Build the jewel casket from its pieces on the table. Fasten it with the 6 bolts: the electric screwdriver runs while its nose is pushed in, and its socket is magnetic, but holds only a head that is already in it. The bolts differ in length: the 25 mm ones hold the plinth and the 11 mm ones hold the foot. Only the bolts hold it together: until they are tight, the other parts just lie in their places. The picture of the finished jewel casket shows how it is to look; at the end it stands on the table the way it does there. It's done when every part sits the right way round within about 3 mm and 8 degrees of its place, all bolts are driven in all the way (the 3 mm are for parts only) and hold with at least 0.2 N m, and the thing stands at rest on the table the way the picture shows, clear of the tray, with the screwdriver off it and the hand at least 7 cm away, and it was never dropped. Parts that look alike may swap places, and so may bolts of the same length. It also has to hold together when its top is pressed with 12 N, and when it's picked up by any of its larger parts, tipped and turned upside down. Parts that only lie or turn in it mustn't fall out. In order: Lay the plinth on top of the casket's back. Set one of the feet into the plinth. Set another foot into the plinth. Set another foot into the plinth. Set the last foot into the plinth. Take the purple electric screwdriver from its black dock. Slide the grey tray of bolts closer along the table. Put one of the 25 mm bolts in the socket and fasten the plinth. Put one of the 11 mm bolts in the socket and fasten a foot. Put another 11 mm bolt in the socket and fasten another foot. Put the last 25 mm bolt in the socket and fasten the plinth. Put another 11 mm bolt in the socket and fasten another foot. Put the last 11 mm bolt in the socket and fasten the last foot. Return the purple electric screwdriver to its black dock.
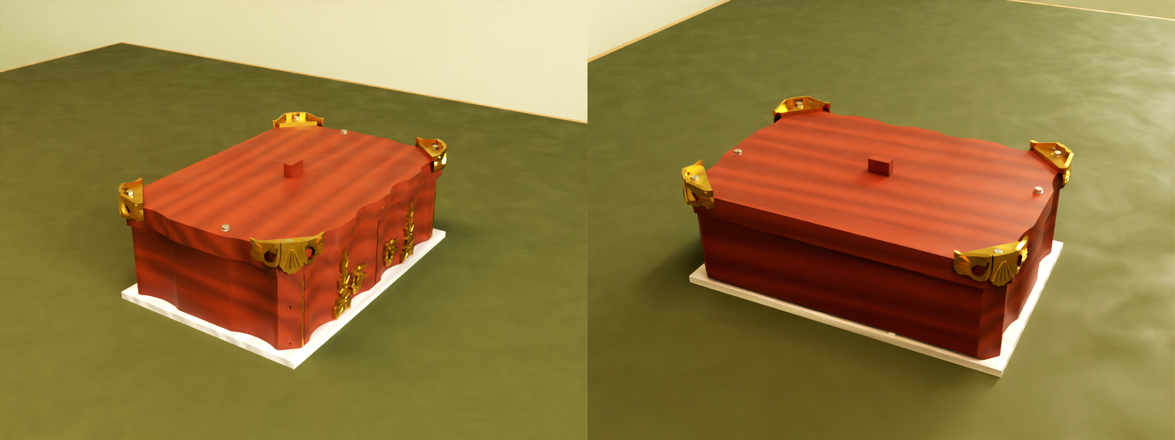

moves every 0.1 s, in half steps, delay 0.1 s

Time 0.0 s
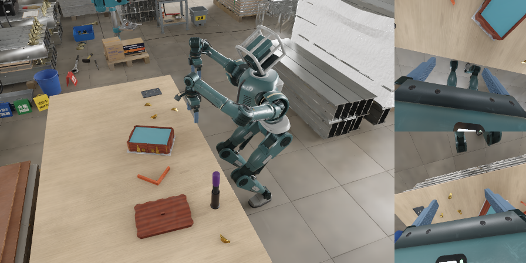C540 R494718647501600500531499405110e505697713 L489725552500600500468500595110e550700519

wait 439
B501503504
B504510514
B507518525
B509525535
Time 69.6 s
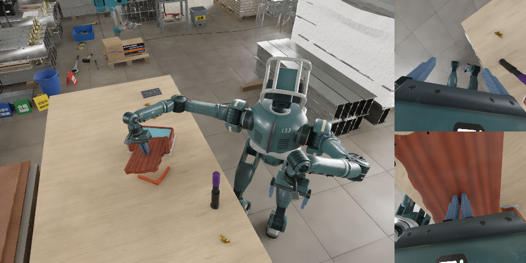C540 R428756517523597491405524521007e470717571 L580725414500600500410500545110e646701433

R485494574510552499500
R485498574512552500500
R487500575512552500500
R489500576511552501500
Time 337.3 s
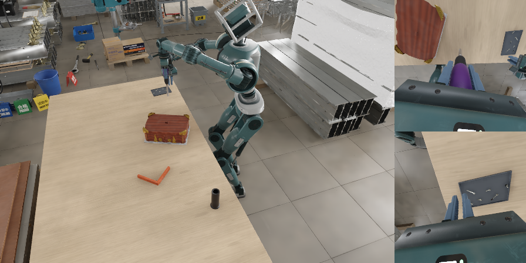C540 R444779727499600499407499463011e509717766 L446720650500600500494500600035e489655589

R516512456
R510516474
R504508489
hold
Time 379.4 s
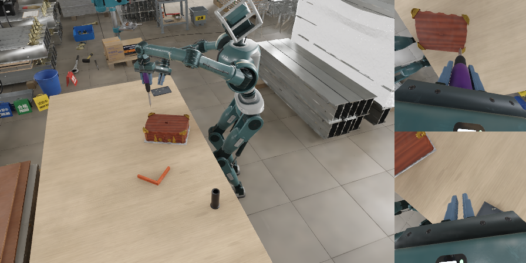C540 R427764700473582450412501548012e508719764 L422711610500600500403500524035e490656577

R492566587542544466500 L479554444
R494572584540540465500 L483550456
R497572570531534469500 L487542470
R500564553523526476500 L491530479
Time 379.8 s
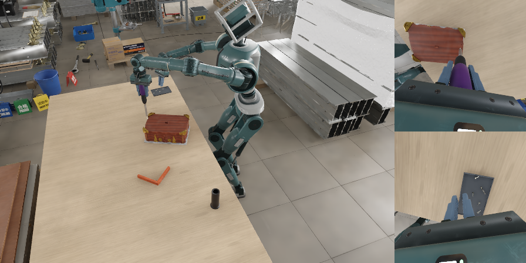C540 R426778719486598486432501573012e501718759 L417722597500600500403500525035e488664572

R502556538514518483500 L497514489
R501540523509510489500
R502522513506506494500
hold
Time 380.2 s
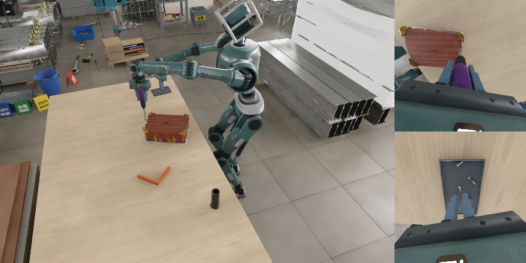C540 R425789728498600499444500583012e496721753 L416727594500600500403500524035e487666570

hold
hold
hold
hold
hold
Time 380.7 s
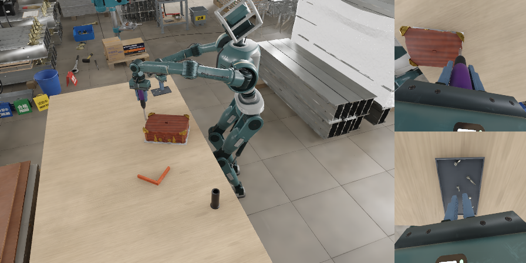C540 R426790728499600500445500583012e496721752 L416727594500600500403500524035e487666570

hold
hold
hold
R500500500
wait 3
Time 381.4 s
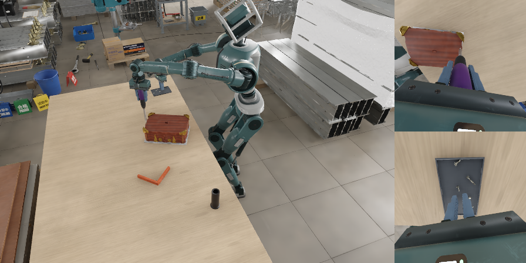C540 R426790728499600500445500583012e496721752 L416727594500600500403500524035e487666571

hold
hold
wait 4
L501500503
L501504507
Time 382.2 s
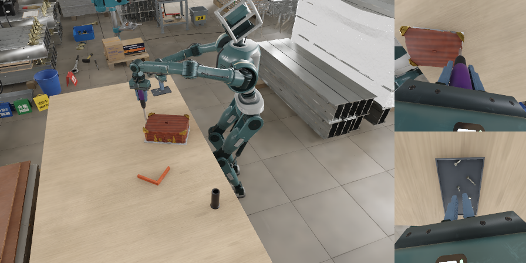C540 R426790728499600500444500583012e496721752 L416727594500600500403500524035e487666571

L501506510
L501506510
L502504505
L501504503
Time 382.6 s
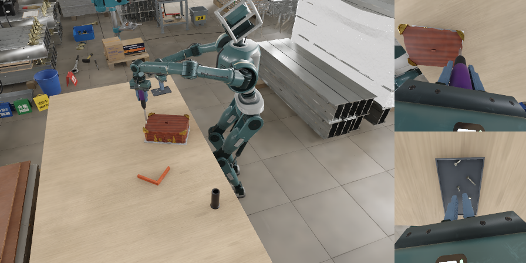C540 R426790728499600500444500583012e496721752 L416728596500600500403500525035e487667571

L500502500
L500502500
hold
L500500500
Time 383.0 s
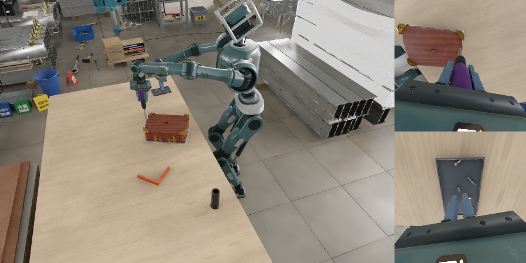C540 R426790728499600500444500583012e496721752 L416729596500600500403500524035e487667571

hold
L498500499
L501498498
L504498498
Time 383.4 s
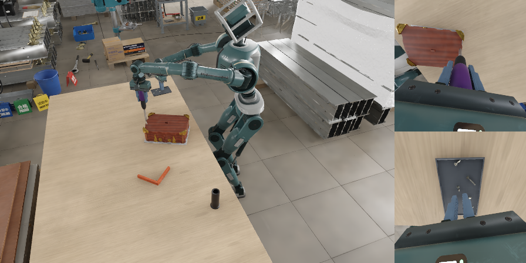C540 R426790728499600500444500583012e496721752 L416730596500600500403500524035e487667571

L504498500
L502498504
L500498504
L496498502
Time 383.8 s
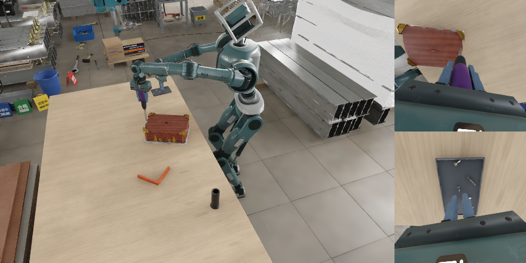C540 R426790728499600500444500583012e496721752 L416730596500600499403500524035e487667571

hold
L501500498
L501504498
L501506498
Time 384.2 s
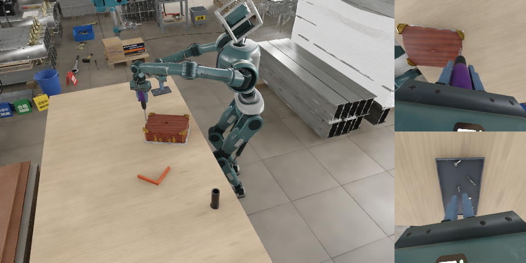C540 R426790728499600500444500583012e496721752 L416730596500600499403500525035e487667571

L500508500
L500510500
L500512500
L502510501
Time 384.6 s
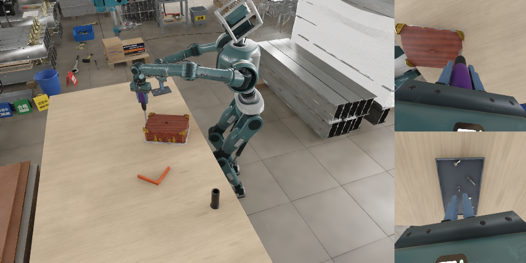C540 R426790728499600500444500583012e496721752 L416732596500600499403500524035e486668571

L502510501
L500508500
L500508500
hold
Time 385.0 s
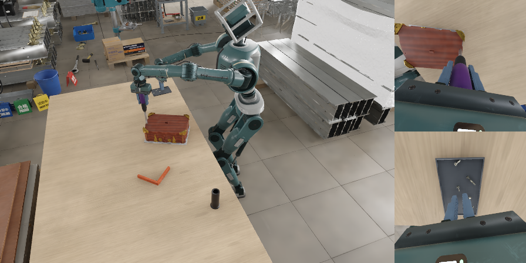C540 R426790728499600500444500583012e496721752 L416734596500600500403500524035e486669570

L500498500
hold
hold
hold
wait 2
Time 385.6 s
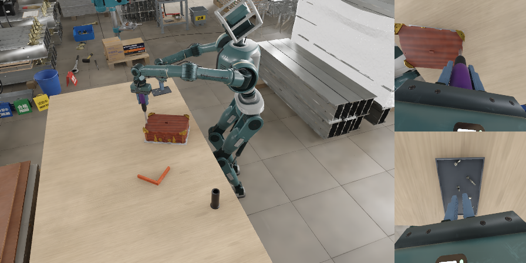C540 R426790728499600500444500583012e496721752 L416734596500600500403500524035e486669570

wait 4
L500502500
L499506502
L499510502
L500514500
hold
L500512500
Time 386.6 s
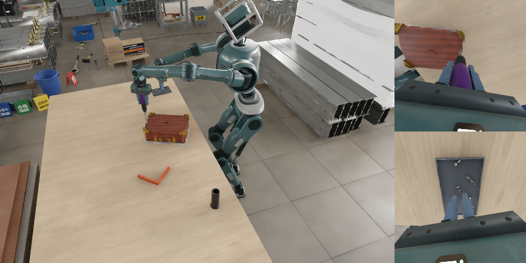C540 R426790728499600500445500583012e496721752 L416735596500600499403500524035e486670571

hold
hold
hold
hold
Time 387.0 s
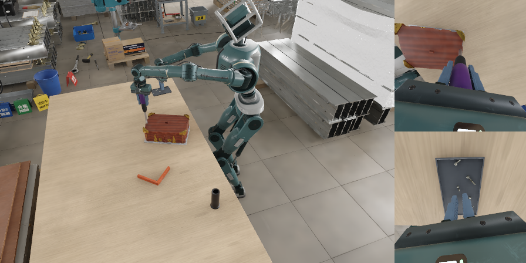C540 R426790728499600500445500583012e496721752 L416735596500600499403500524035e486670570

L500512500
hold
hold
hold
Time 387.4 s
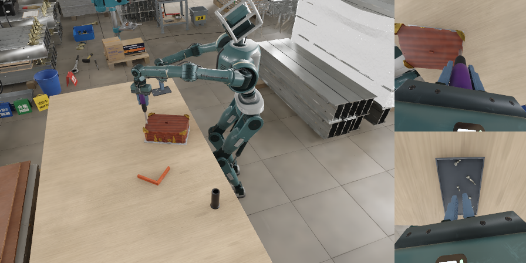C540 R426790728499600500444500583012e496721752 L416735596500600499403500524035e486670570

hold
hold
hold
hold
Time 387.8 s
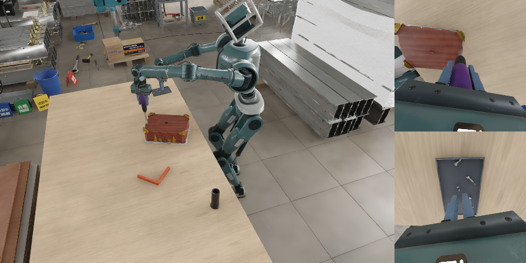C540 R426790728499600500444500583012e496721752 L416735596500600499403500524035e486670570

hold
L499512502
hold
hold
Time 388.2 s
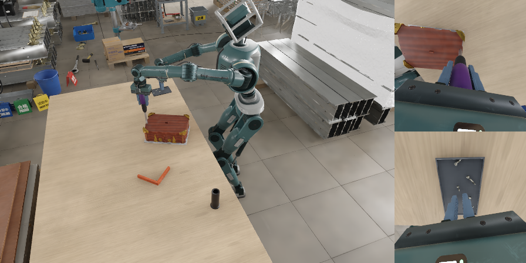C540 R426790728499600500444500583012e496721752 L416735596500600499403500524035e486670570

hold
hold
hold
hold
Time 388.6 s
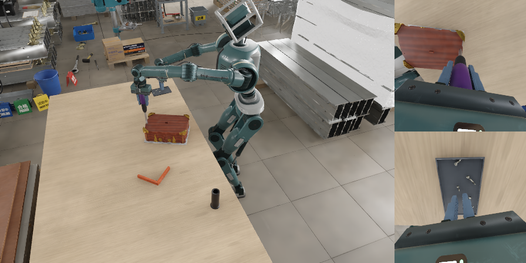C540 R426790728499600500444500583012e496721752 L416736596500600499403500524035e486670571

hold
L500512500
hold
hold
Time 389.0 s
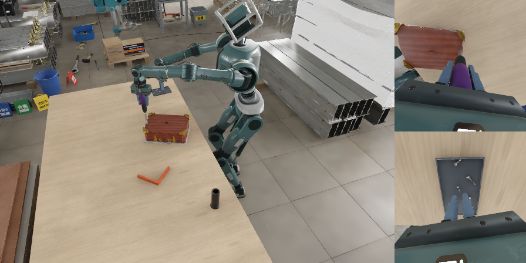C540 R426790728499600500444500583012e496721752 L416736596500600499403500524035e486670571

hold
hold
hold
hold
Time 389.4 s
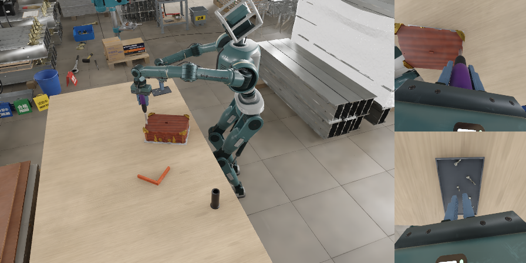C540 R426790728499600500445500583012e496721752 L416736596500600499403500524035e486670570

hold
hold
hold
hold
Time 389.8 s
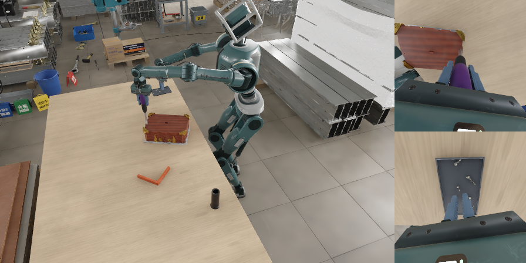C540 R426790728499600500444500583012e496721752 L416736596500600499403500524035e486670570

L500512500
hold
hold
hold
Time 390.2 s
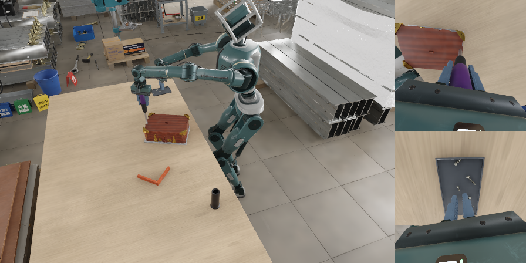C540 R426790728499600500444500583012e496721752 L416736596500600499403500524035e486670570

hold
hold
hold
hold
